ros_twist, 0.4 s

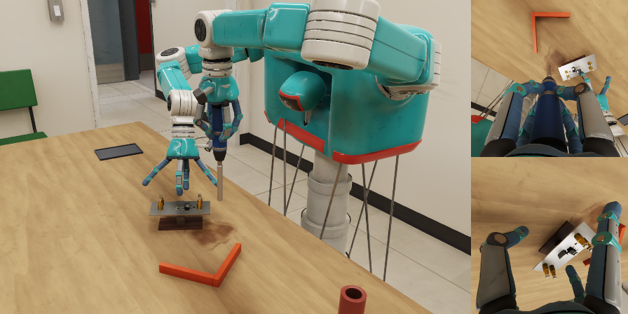R 427 -40 830, 15 31 -94, 43 84 34, 85, tips 0 -49 123, 92 0 112, 0 49 124, -96 0 108. L 390 110 1018, -2 -2 -100, 100 0 -2, 22, tips 0 15 120, 19 0 121, 0 -20 122, -17 0 122. Base. Camera 712 886 1315, -39 -84 -38, -91 42 1

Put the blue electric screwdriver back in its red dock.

right_twist: {linear: {x: 0.000, y: 0.000, z: -0.001}, angular: {x: 0.00, y: 0.00, z: 0.00}}
right_gripper: {position: 0.085}
right_thumb: {thumb_x: 0.000, thumb_y: 0.000, thumb_z: 0.000}
right_index: {index_x: 0.000, index_y: 0.000, index_z: 0.000}
right_middle: {middle_x: 0.000, middle_y: 0.000, middle_z: 0.000}
right_ring: {ring_x: 0.000, ring_y: 0.000, ring_z: 0.000}
left_twist: {linear: {x: -0.040, y: 0.232, z: 0.029}, angular: {x: 0.00, y: 0.00, z: 0.00}}
left_gripper: {position: 0.007}
left_thumb: {thumb_x: 0.000, thumb_y: 0.000, thumb_z: 0.000}
left_index: {index_x: 0.000, index_y: 0.000, index_z: 0.000}
left_middle: {middle_x: 0.000, middle_y: 0.000, middle_z: 0.000}
left_ring: {ring_x: 0.000, ring_y: 0.000, ring_z: 0.000}
cmd_vel: {linear: {x: 0.000, y: 0.000}, angular: {z: 0.000}}
